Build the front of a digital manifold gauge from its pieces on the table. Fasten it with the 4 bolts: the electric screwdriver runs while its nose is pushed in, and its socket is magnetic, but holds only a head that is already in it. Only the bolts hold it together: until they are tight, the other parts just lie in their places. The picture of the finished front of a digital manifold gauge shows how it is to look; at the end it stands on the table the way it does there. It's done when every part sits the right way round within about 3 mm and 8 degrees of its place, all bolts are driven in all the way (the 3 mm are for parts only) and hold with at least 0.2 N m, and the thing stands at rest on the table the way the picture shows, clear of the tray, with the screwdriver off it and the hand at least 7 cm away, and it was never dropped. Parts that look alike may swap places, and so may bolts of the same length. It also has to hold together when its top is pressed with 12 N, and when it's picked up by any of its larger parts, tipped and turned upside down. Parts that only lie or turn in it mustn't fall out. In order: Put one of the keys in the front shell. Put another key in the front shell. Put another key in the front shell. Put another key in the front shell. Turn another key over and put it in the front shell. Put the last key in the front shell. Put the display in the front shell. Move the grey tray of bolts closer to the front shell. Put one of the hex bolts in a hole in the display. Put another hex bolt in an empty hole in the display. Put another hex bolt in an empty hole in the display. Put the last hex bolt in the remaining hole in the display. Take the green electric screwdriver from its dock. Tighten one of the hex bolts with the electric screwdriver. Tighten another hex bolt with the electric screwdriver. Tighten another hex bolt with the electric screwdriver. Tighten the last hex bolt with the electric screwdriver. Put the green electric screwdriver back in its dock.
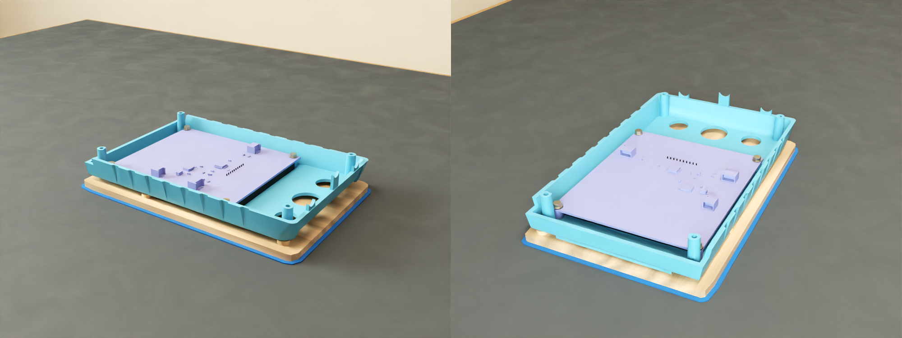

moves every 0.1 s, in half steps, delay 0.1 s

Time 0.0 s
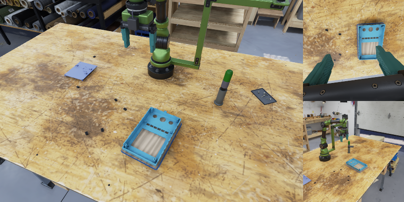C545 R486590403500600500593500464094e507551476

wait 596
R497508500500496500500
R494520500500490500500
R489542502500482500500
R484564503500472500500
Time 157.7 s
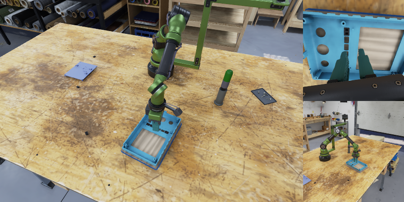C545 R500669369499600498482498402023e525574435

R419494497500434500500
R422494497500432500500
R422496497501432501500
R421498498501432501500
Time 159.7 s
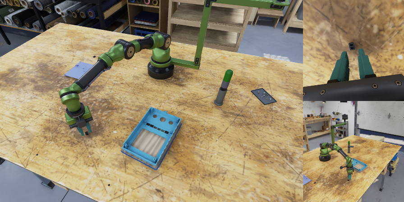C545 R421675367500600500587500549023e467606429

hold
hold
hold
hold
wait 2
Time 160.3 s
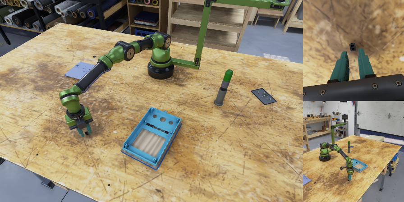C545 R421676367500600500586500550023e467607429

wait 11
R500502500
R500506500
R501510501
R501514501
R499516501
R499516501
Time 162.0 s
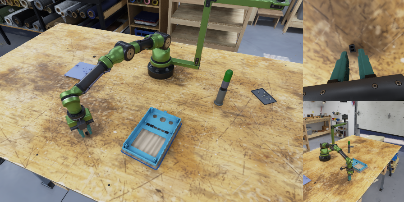C545 R421678367500600500586500550023e467607429

R501512501
hold
R500502500
R499500499500500500495
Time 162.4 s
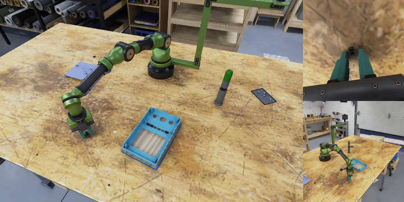C545 R422680367500600500586500550023e467608429

hold
hold
R500500500500500500495
hold
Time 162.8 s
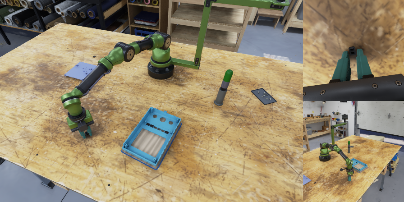C545 R421680367500600500586500550014e467609428

R500500500500500500495
hold
hold
hold
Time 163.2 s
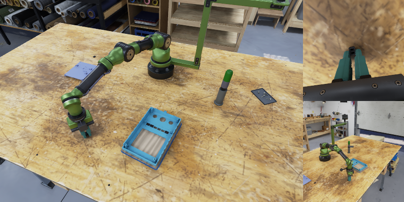C545 R421680367500600500586500550012e467609428

R500500500500500500496
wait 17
R501494501
R501482501
R511464501500510500500
R526448499500524500500
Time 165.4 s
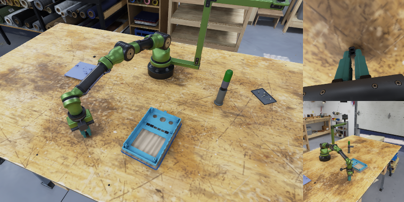C545 R422679367500600500586500550012e467607429

R547452501500540500500
R563470505500556500500
R576484505500566500500
R578490503500568500500e559446501
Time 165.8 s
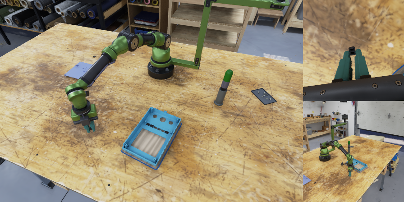C545 R433670368500600500598500519012e476591430

R579492505501568499500
R578494506501568499500
R576494505500568500500
R576496505500568500500
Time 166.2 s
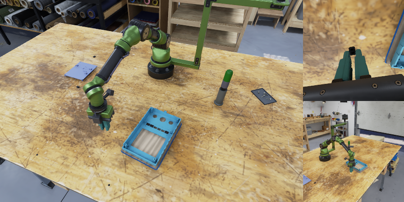C545 R449668369500600500595500469012e488582431

R578498506500568500500
R578498506500568500500
R576498505500568500500
R578500506501568499500
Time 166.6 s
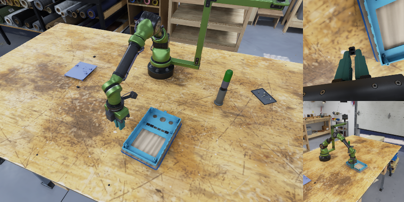C545 R464667369499600500573501432012e497577432

R579502505500568497500
R579504505500568500500
R579504505500568500500
R578504506500568500500
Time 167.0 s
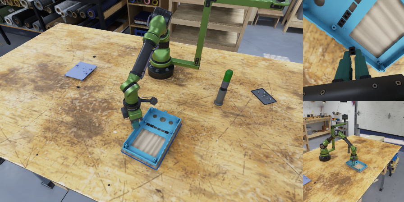C545 R482668371500600501526501403012e512574433

R578504506500568500500
R579506505500568500500
R573512504500566500500e559506506
R565518504500560500500
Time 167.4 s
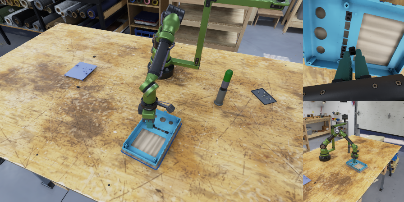C545 R497669372500600500482500402012e521573435

R545524503500542500500
R523526501500520500500
R507520499
hold
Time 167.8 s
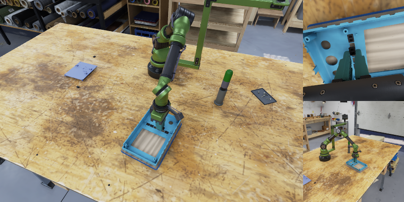C545 R507674372500600501453500412012e529576434

hold
R500500500
R500500500500502500500
hold
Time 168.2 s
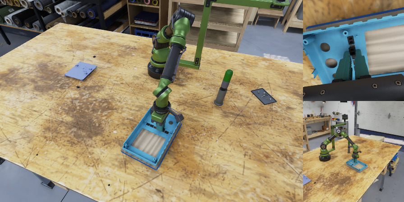C545 R507675372500600500453500412012e529576434

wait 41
R500502500
R500508500
R499512499
R499510501499502501500
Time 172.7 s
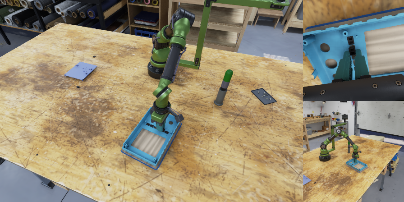C545 R507675372500600500452500412012e529577434

hold
R500502500
R499502499
R499502499
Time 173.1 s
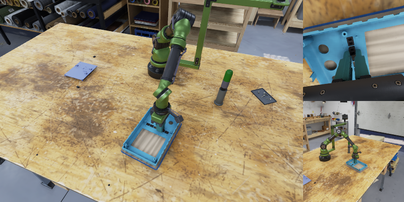C545 R507677372499600500451499413012e530577434

R499502499
hold
R500502500
hold
R499502501
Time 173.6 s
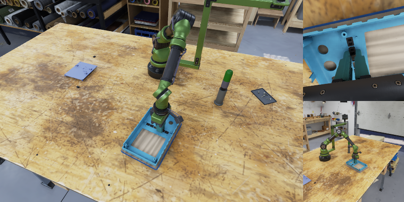C545 R507677372499600500451500413012e530577433

hold
R500502500
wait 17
R500500500500500500514
R500500500500500500504
hold
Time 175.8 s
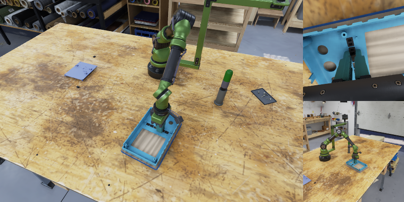C545 R507678372499600500451499413012e530578433

hold
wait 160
R500498500
R499486501
R493474504501494499504
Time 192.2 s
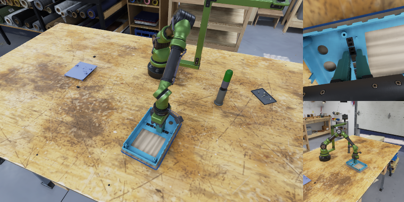C545 R507677372499600500451499413016e530577433

R475462517500482494500
R454460530498468491500
R440472540499456490500
R434486546499448487500
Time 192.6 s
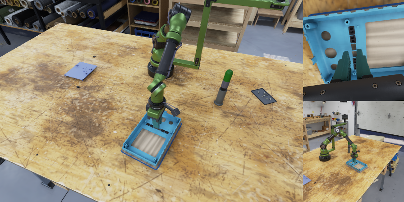C545 R502670375503600499462500407020e524572437

R428494548499446487500
R426496547499444487500
R428496548502444487500
R426496549502444487500
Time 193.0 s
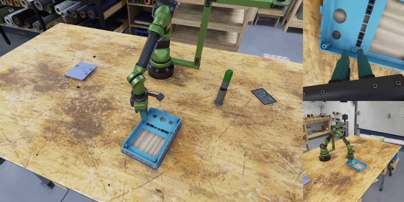C545 R487668385512599501501501400020e511567441

R426496549502444487500
R426496549505444488500
R426496549506446489500
R426496549506446489500
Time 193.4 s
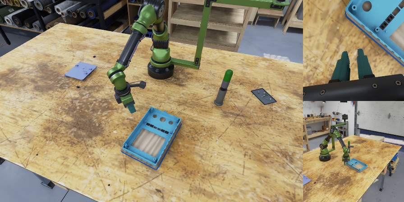C545 R469667397519597511545501411020e496568442

R426498549509444489500
R426500549510444491500
R423502549510444494500
R424502546510444494500
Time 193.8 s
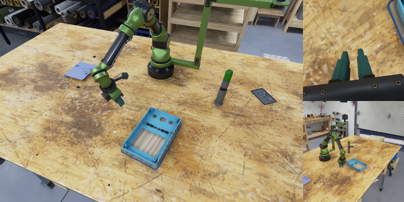C545 R453667408519595525577501436020e486572441

R425502548510444494500
R426502547512446495500
R426502547513446497500
R425504548514444498500
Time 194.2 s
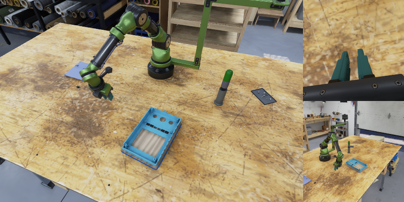C545 R437667418511592539596501471020e480575441

R423504549513444499500
R425504548513446502500
R426504549513446502500
R426504549513444502500
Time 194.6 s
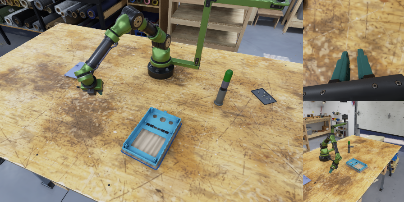C545 R423668427496588548600502506020e477576442

R426504549512444505500
R425504548511446506500
R425504548512446508500
R428504548512446508500
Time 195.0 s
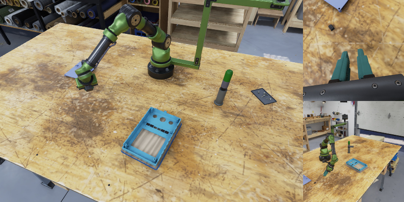C545 R407669438474583549589501546020e475575444

R431506548509448508500
R438510542508454506500
R462518526507470505500
R484522509503486503500
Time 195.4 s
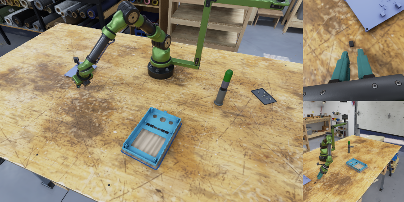C545 R391671448451577541564500577020e472574448

R496516501
R499506501500500500500
hold
hold
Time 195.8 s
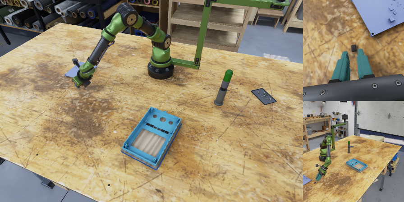C545 R390674449449577539561500579020e472576447

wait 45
R497502503503500503500
R493504507508500509500e511514474
R488508511512498516500
R485510513516498521500
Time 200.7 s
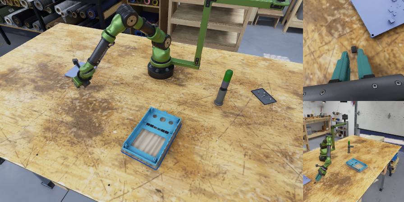C545 R390674449447574541561500579020e472577445

R484512515517500522500
R484512512516500521500
R488512508509500513500
R493512504504500507500
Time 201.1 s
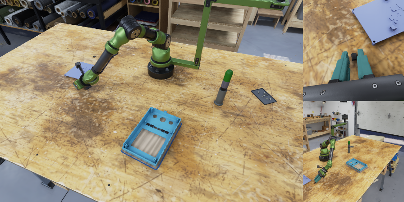C545 R386676452437560549561500579020e476586434

hold
R499504501
hold
R500500500501500499496
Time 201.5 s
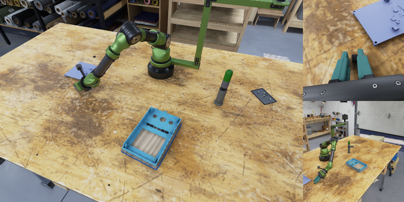C545 R385678453435557550561500580020e476589432

hold
R500500500500500500500
hold
hold
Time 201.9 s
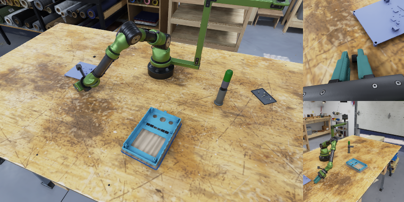C545 R385678453435557550561500579020e476589432

R500500500500500500496
hold
R500500500500500500497
hold
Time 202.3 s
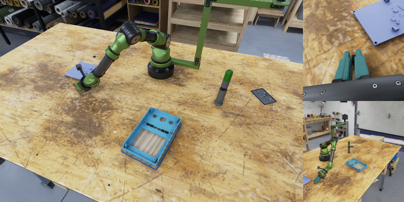C545 R385678453435557550561500579012e476589432

R500500500500500500497
hold
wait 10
R501496499499500499500
R503486495497502497500
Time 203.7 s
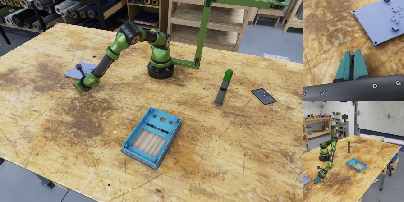C545 R385678453435557550561500579010e476589432

R509482486492510491500
R517486468480520480500
R526490451469530471500
R532490437461536465500
